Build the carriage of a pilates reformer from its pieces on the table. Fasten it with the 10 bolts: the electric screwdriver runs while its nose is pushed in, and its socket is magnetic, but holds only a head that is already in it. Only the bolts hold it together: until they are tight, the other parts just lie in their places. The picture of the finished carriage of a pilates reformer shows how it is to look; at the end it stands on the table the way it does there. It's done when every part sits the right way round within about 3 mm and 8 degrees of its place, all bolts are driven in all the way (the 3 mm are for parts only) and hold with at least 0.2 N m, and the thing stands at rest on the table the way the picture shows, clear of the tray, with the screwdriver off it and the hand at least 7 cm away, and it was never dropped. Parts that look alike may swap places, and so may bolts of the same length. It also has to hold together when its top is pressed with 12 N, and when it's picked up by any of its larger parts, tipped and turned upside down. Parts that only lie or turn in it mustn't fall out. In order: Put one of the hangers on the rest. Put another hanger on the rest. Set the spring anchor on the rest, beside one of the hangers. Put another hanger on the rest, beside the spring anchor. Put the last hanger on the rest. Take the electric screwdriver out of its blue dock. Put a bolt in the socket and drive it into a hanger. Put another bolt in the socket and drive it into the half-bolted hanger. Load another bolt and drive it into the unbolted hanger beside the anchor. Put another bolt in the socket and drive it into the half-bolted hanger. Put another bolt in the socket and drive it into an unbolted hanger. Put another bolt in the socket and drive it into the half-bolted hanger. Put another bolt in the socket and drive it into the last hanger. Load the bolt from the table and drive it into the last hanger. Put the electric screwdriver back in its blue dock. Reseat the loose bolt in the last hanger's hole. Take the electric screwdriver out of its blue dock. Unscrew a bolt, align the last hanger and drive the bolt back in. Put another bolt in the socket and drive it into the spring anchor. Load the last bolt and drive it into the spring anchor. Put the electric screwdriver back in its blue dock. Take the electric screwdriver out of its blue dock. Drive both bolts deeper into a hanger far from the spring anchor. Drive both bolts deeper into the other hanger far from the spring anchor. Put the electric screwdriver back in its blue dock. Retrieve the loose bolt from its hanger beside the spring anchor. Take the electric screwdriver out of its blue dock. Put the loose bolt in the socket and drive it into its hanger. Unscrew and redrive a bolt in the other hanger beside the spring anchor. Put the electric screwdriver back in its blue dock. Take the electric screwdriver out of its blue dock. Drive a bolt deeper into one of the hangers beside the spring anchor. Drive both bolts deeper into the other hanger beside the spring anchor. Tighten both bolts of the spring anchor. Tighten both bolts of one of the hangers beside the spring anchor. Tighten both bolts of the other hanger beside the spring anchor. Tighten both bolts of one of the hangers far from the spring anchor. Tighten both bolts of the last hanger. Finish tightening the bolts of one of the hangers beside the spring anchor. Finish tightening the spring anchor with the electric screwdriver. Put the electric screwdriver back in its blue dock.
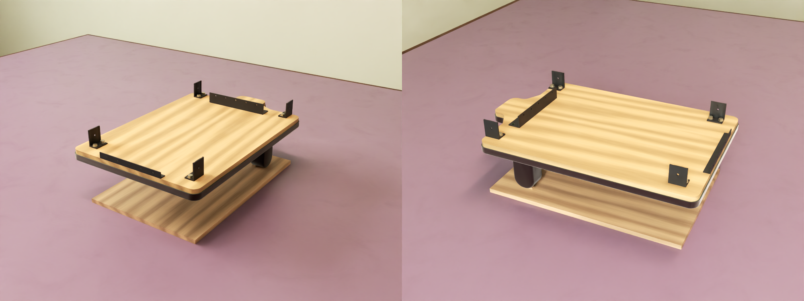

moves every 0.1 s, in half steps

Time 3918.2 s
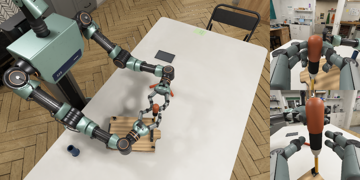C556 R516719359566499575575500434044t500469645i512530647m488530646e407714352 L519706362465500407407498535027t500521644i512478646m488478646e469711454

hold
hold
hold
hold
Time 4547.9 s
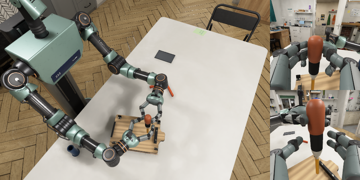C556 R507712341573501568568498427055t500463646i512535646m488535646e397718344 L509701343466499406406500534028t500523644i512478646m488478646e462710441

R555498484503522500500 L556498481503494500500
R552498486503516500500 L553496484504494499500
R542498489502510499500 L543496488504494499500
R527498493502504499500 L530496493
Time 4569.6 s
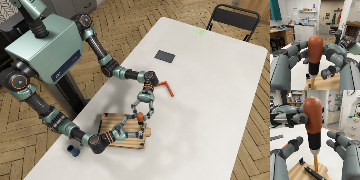C556 R496713344588500548548500412054t500464645i512535647m488535647e378732355 L498701346474501403403499526028t500523645i512479646m488478646e449722444

R503490463499468498500 L499492468497506502500
R502492449499462498500 L500494453497508502500
R500496443498462501500 L500496443497510502500
R497498445498470501500 L498498447497510502500
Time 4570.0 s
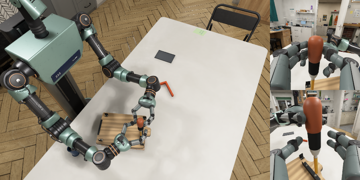C556 R497713335573500568568500427056t500463645i512536647m488535647e388721339 L498700337468498405405498532028t500523645i512479646m488478646e453716438

R498500457498480501500 L496502461497508502500
R498504477497490500500 L496504478
R497502490 L498504491
R497504500 L500504500500500500500
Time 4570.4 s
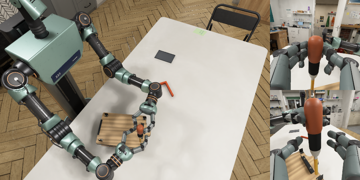C556 R496714328566500575575499434056t500463645i512536647m488535647e394713333 L498702331465496406406497535028t500523645i512479646m488478646e456711434

R498500501 Lm500527489
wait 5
L497496502
hold
hold
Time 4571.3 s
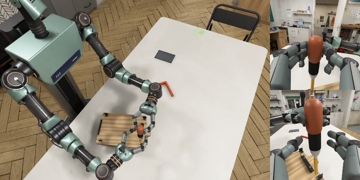C556 R496714328567501575575499434056t500463645i512536647m488535647e394713333 L498702331465496406406497535028t500523645i512479646m488478646e456711434

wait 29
Li500527488
hold
hold
Lm500526489
hold
hold
hold
hold
hold
hold
hold
hold
R498498501t500505501i500495500m500495500 L500498503
R500502500500500503500 L501502504
R501508502t500505500i500495500m500495500 L502508503
R500516503498498501500t500506499i500495499m500495499 L501516502
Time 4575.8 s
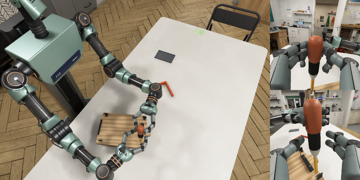C556 R497715328567502575575500433047t500467646i512532647m488531647e395712333 L499703331465496406406497535028t500523645i512479646m488478646e456711434

R498520504498498501500t500515496i500488497m500488497 L500518500
R497516502t500525491i500480494m500480494 L498514501
R498510504t500533485i500473491m500474491 L498508504
Ri500478492m500478492 L498502504
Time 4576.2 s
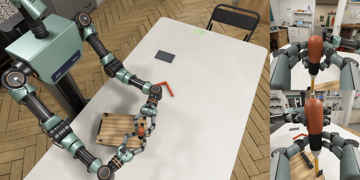C556 R497719328566502575575500434023t500480642i512521644m488521644e395712333 L499707330465496406406498535028t500523645i512479646m488478646e456710434

R497500502t500527487i500478492m500477492
Ri500478492
hold
hold
hold
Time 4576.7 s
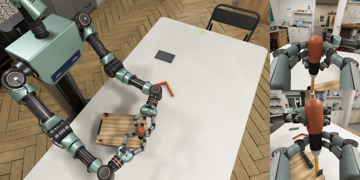C556 R497719328566502575575500434023t500481643i512521645m488521645e395712333 L499707330465496406406497535028t500523645i512479646m488478646e457710434

hold
Rm500477491
hold
hold
hold
hold
hold
hold
hold
hold
hold
hold
hold
hold
hold
hold
hold
hold
hold
hold
hold
hold
hold
Rt500526488
hold
hold
Rt500527487
hold
hold
Ri500477491
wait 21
R498498504 L498498504
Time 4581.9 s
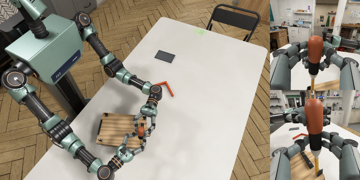C556 R497719328566502575575500434023t500481643i512520645m488520645e395712333 L499707330465496406406497535028t500523645i512479646m488478646e457710434

R498500504 L498500504
R498502504
R497502502 L498500504
Rm500476490 L498500504
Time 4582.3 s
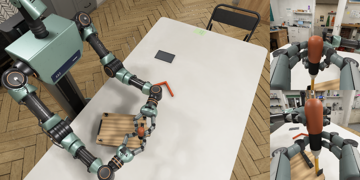C556 R497720328566502575575500434023t500481643i512520645m488520645e395712333 L499708331465496406406497535028t500523645i512479646m488478646e457710434

R497502502 L498500504
R497502502 L498500504
R498502501 L497500502
R498502501 L498500501
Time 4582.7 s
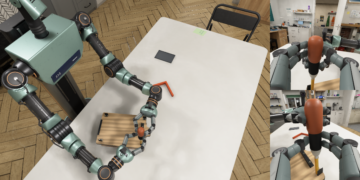C556 R497721328566502575575500434023t500481643i512520645m488520645e396712333 L499709330465496406406497535028t500523645i512479646m488478646e457710435

hold
R498504504 L500502503
R498508504 L498506504
R497510502 L498510504
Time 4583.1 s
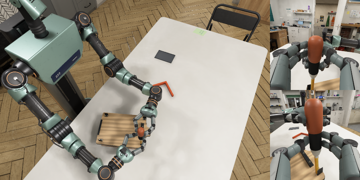C556 R497721328566502575575499434023t500481643i512520645m488520645e396711333 L499709331465496406406498535028t500523645i512479646m488478646e457710435

R497510502 L498510501
R498508501
Rt500526487 L500502503t500468485
R500498503 L498498504i500526489
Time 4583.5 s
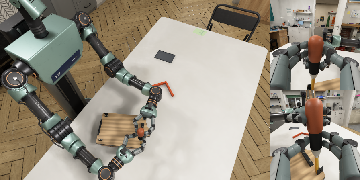C556 R496722328565502576576499435023t500482643i512521646m488521645e396711333 L499710330465496406406498535028t500524645i512479646m488479645e457710435

R500494503t500525488i500476490 L498494504t500467484m500525490
R500494503 L498492504
R500494503
hold
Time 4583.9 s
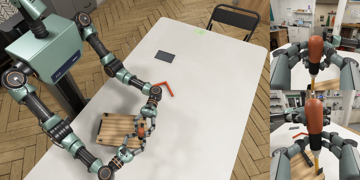C556 R496722328566502575575500434023t500481643i512521645m488520645e396712333 L499710331465496406406497535028t500524645i512479646m488479646e457711435

hold
Rt500526487
hold
hold
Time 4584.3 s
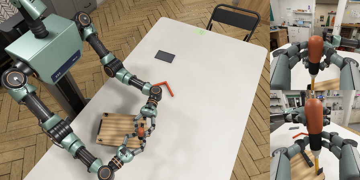C556 R496721328566502575575500434023t500481643i512520645m488520645e396712333 L499710331465496406406497535028t500524645i512479646m488479646e457710435

hold
hold
hold
hold
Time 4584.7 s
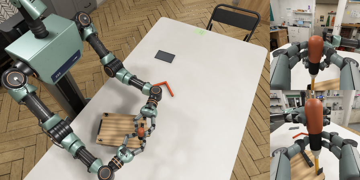C556 R496722328566502575575500434023t500481643i512520645m488520645e396712333 L499710331465496406406497535028t500524645i512479646m488479646e457710435

hold
R500498503500498500500t500516494i500486495m500485495 L497496502
R500498500500492500500t500503499i500497499m500497499 L497496502500492500500
R500496500500488500500t500499500i500501500m500501500 L497494502500488500500
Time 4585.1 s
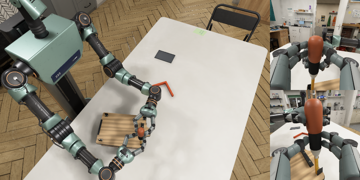C556 R497722327563502578578500437025t500479644i512521645m488521645e397710332 L499710331468496405405497532028t500523645i512479646m488478646e456711435

Rt500498500i500503500m500503500
Rt500498500i500504500m500504500 L498492504499498498500
R496494505t500495500i500506500m500506500
Rt500492501i500506501m500506501 L498492504
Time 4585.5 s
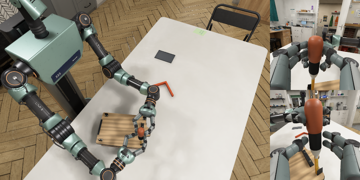C556 R497721328561502579579500439034t500475644i512526646m488526645e399707331 L499709331470497405405498530028t500523645i512479646m488478646e453714435

R498492504 L498490504
Rt500496501i500503501m500503501
R498492504t500498501 L497490502
L497494502
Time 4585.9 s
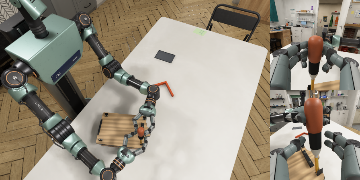C556 R497721328561502579579500439043t500469645i512529647m488529646e399707331 L499708331470496405405498530028t500523645i512479646m488478646e453714435

R498492504 L497492502
R498492504
R498490504500504500500 L500492503500504500500
R497492502500508500500 L500492503500508500500
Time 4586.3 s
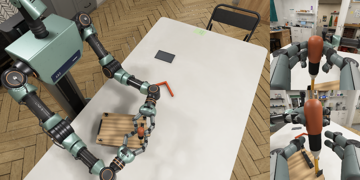C556 R497719328563502578578500437043t500469645i512529647m488529646e399708332 L499707331468497405405498532028t500523645i512479646m488478646e454713435

R495492504500510500500 L500488503500508500500
R495492504 L498492504500506500500
R495494504500504500500 L497494502500504500500
hold
